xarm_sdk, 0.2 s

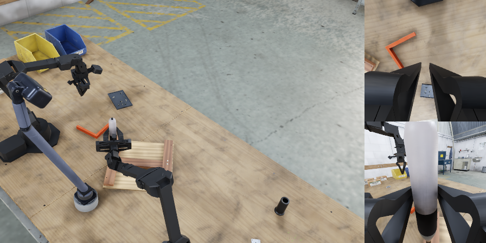R 241 100 208, 61 79 -1, 79 -61 0, 32. L 310 420 185, 0 0 -100, 26 97 0, 14. Camera -453 -778 1339, 59 43 -69, 66 -74 10
right.set_servo_cartesian([241.5, 100.0, 208.0, 146.7, -89.6, 85.7])
right.set_gripper_position(412)
left.set_servo_cartesian([310.4, 420.2, 185.2, 179.8, 0.0, 165.1])
left.set_gripper_position(174)

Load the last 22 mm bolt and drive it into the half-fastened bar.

right.set_servo_cartesian([241.2, 100.4, 206.3, 146.7, -89.6, 85.7])
right.set_gripper_position(283)
left.set_servo_cartesian([310.6, 420.2, 185.4, 179.8, -0.1, 165.1])
